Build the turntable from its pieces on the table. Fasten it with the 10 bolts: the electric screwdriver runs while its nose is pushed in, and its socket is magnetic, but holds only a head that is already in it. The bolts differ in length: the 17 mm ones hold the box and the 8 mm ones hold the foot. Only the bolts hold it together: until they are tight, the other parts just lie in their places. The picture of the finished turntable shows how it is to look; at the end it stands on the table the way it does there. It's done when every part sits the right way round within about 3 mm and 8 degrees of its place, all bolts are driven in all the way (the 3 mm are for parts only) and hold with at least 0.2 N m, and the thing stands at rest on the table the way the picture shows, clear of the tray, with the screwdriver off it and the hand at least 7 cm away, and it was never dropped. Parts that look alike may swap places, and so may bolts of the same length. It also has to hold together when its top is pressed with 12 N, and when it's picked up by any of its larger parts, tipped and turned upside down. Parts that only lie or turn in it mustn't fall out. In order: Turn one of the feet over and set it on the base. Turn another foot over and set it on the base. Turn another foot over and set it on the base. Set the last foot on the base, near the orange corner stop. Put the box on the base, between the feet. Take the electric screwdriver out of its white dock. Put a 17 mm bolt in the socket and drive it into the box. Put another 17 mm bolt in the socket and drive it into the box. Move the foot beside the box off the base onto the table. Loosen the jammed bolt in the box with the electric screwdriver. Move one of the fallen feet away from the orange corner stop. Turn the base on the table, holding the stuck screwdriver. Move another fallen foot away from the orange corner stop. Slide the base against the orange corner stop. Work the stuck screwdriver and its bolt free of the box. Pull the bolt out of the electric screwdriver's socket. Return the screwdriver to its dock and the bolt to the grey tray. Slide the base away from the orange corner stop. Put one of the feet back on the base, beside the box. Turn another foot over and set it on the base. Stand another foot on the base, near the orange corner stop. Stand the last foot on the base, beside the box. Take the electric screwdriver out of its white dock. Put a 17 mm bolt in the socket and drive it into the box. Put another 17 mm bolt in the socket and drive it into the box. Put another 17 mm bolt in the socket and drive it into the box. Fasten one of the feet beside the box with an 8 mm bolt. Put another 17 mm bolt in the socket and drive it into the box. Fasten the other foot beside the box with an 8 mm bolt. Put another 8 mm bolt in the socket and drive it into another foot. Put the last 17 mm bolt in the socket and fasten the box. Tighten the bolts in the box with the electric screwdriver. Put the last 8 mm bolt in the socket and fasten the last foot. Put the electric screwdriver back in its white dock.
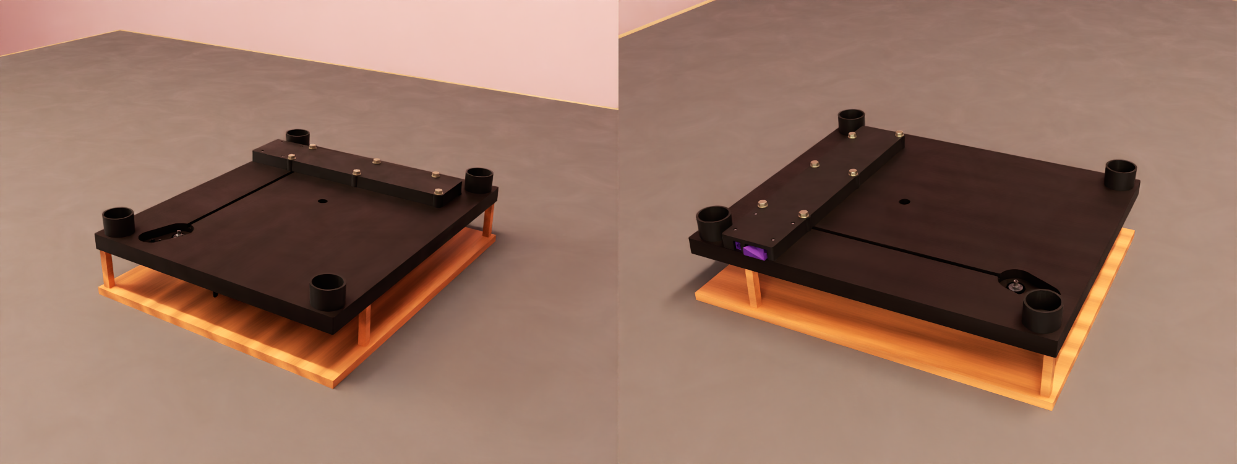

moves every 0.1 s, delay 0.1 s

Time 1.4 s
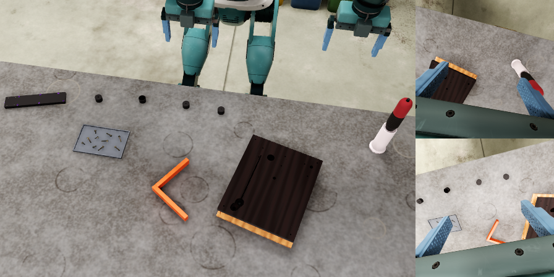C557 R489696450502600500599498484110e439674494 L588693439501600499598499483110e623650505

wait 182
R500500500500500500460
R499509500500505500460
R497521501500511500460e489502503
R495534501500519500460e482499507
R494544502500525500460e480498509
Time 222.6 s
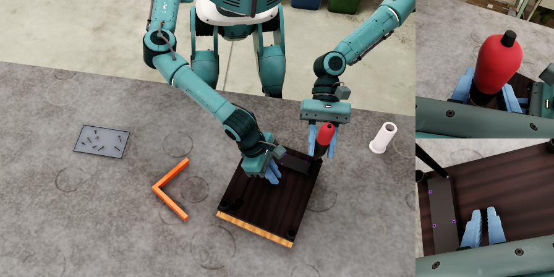C557 R548753381549583475458497409011e470701447 L570718375488551415401500514034e629675473

L500504499
L500506499
L500508499
L500508499
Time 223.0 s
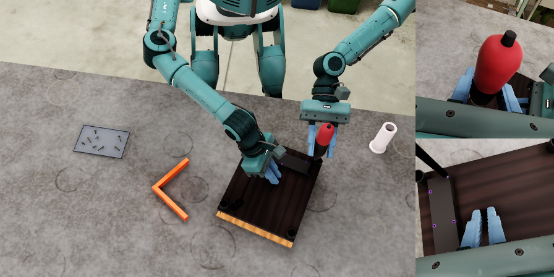C557 R548753381549583475458497409011e470701447 L570718376488550414401500514034e629676473

L500508499
hold
hold
L500506498
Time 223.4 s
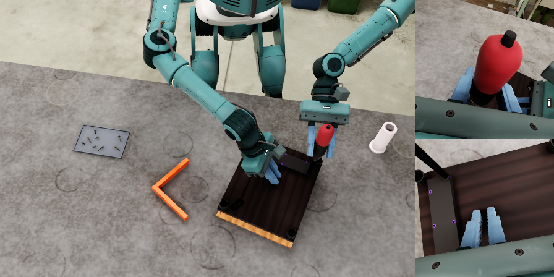C557 R548753381549583475458497409011e470701447 L570719376488550415401500514034e629676473

hold
hold
hold
hold
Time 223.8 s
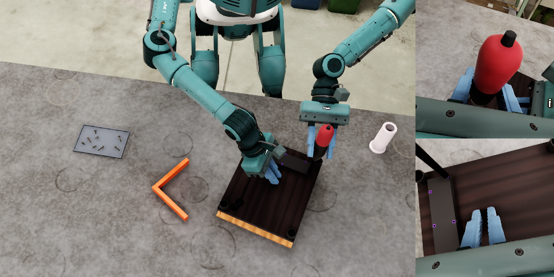C557 R548753381549583475458497409011e470701447 L570719375488551415401500514034e629676473

hold
hold
L500506499
hold
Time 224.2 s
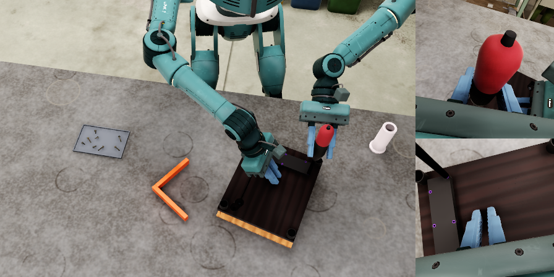C557 R548753381549583475458497409011e470701447 L570719375488550415401500514034e629676473

hold
hold
L500506498
hold
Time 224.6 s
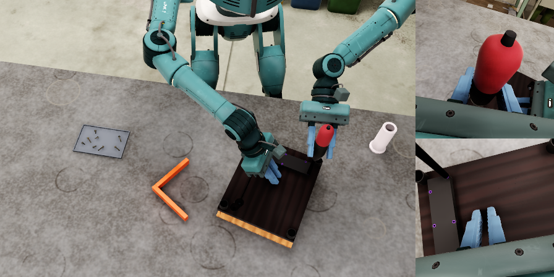C557 R548753381549583475458497409011e470701447 L570719376488550414401500514034e629677473

hold
L500507499
hold
hold
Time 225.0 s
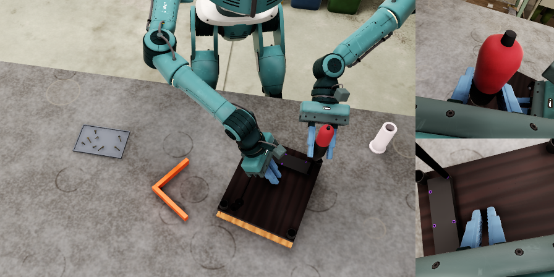C557 R548753381549583475458497409011e470701447 L570719375488550414401500514034e629677473

hold
L500507499
hold
hold
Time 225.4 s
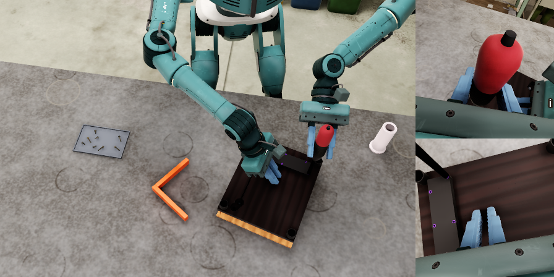C557 R548753381549583475458497409011e470701447 L570719376488550414401500514034e629677473

hold
hold
hold
hold
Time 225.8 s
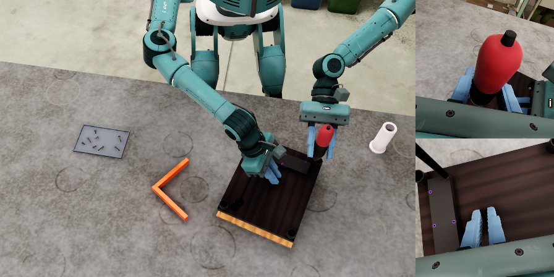C557 R548753381549583475458497409011e470701447 L570719376488550414401500514034e629677473

hold
hold
hold
hold
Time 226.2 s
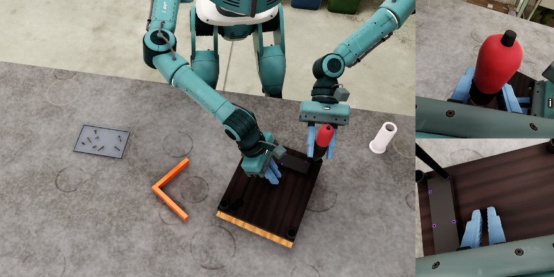C557 R548753381549583475458497409011e470701447 L570719376488550414401500514034e629677473

L500508499
hold
hold
L500508498
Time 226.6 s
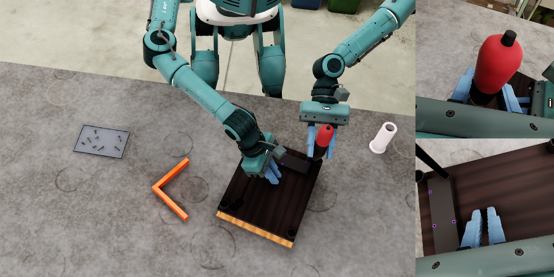C557 R548753381549583474458497409011e470701447 L570719376488550414401500514034e630677473

hold
hold
hold
L500509499
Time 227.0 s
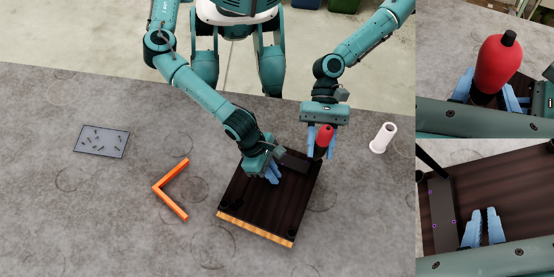C557 R548753381549583474458497409011e470701447 L570719375488550414401500514034e629677473

Le499500499
hold
hold
L501509499
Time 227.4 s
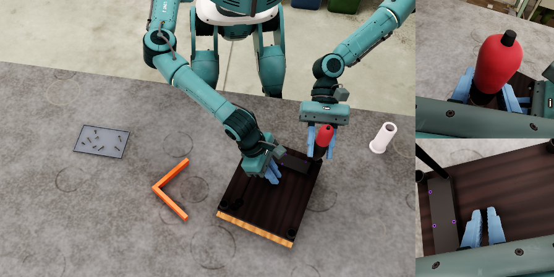C557 R548753381549583474458497409011e470701447 L570719376488550414401500514034e629676473

hold
hold
L500510499
hold
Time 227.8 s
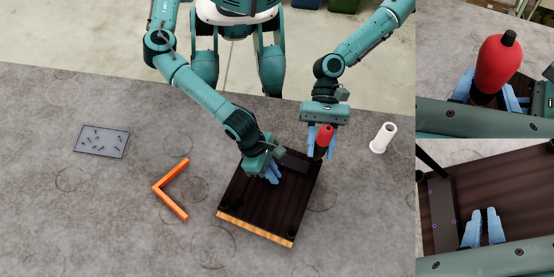C557 R548753381549583474458497409011e470701447 L570719376488550414401500514034e629676473

hold
hold
hold
hold
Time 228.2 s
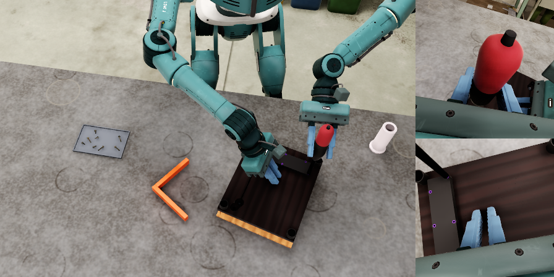C557 R548753381549583474458497409011e470701447 L570719376488550414401500514034e629676473

hold
hold
L500510498
L500511498
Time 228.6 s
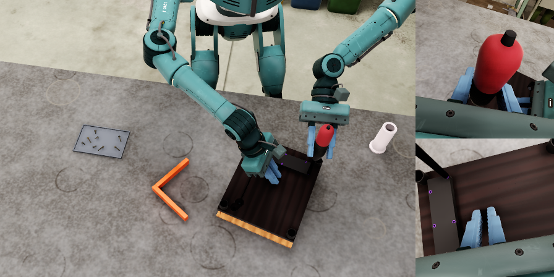C557 R548753381549583474458497409011e470701447 L570719376488550414401500514034e629676473

hold
hold
hold
hold
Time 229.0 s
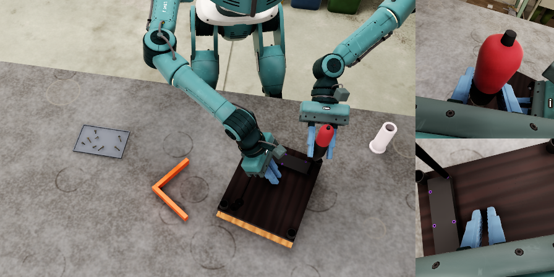C557 R548753381549583474458497409011e470701447 L570719375488550414401500514034e629676473

hold
hold
hold
L500511499
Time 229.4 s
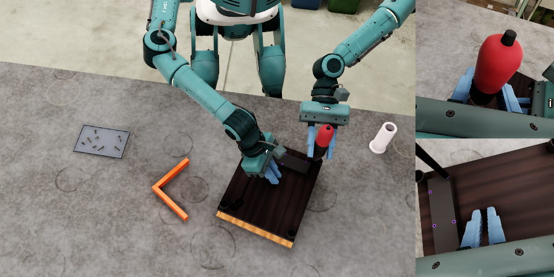C557 R548753381549583474458497409011e470701447 L570719375488550414401500514034e629676473

hold
hold
hold
hold
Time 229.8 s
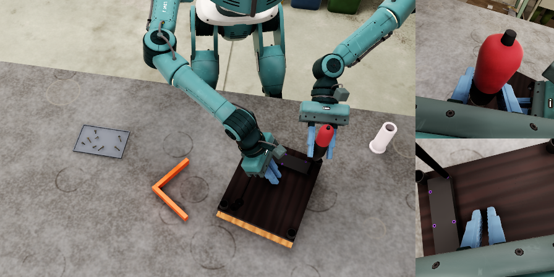C557 R548753381549583474458497409011e470701447 L570719375488550414401500514034e629676473

hold
hold
hold
hold
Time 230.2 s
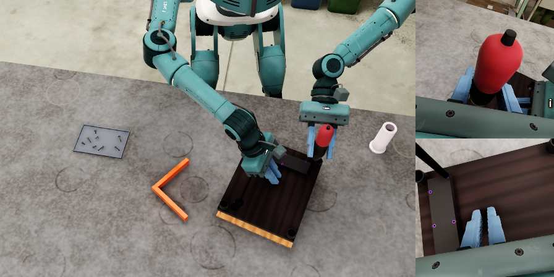C557 R548753381549583474458497409011e470701447 L570719376488550414401500514034e629676473

hold
hold
hold
hold
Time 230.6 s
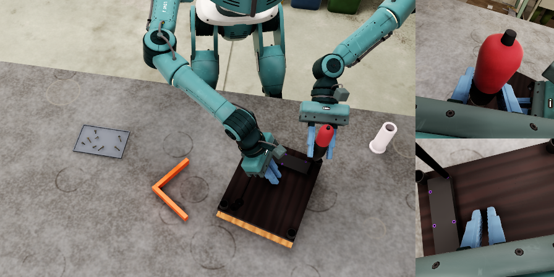C557 R548753381549583474458497409011e470701447 L570719376488550414401500514034e629676473

hold
hold
hold
hold
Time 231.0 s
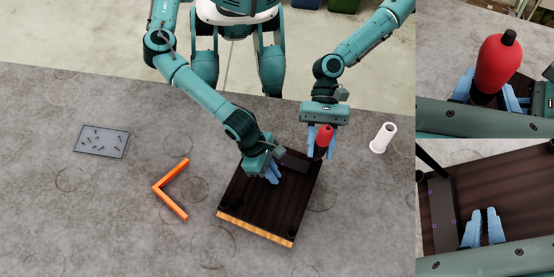C557 R548753381549583474458497409011e470701447 L570719376488550414401500514034e629676473

hold
hold
hold
hold
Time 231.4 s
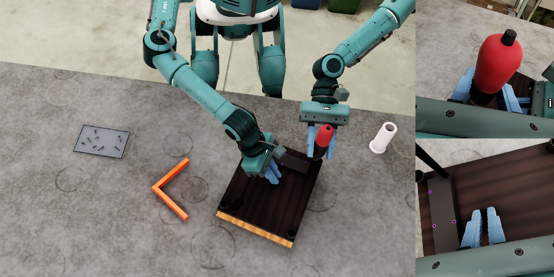C557 R548753381549583474458497409011e470701447 L570719376488550414401500514034e629676473

hold
hold
hold
hold
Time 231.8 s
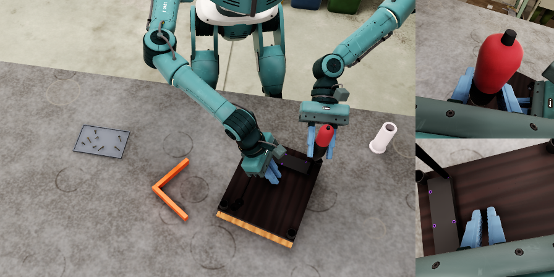C557 R548753381549583474458497409011e470701447 L570719376488550414401500514034e629676473

hold
hold
hold
hold
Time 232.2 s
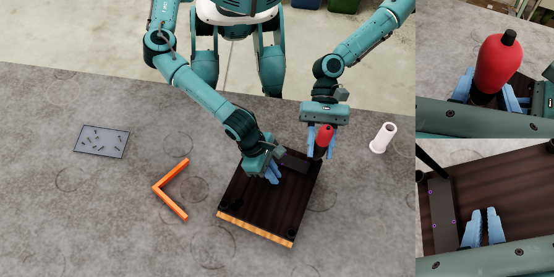C557 R548753381549583474458497409011e470701447 L570719376488550414401500514034e629676473

hold
hold
hold
hold
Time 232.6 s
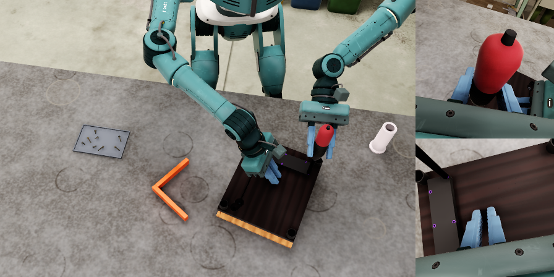C557 R548753381549583474458497409011e470701447 L570719376488550414401500514034e629676473

hold
hold
hold
hold
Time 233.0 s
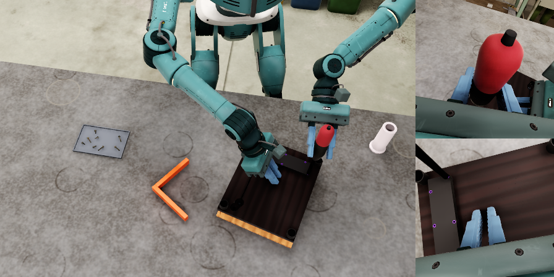C557 R548753381549583474458497409011e470701447 L569720376488550414401501514035e629676472

hold
L502510498
L497509499501502498500
hold
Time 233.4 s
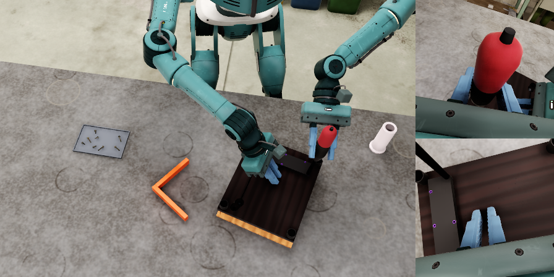C557 R548753381549583475458497409011e470701447 L570720375488550414401499513034e629676472

L502507499
R500507500 L504504498
L501500498
hold
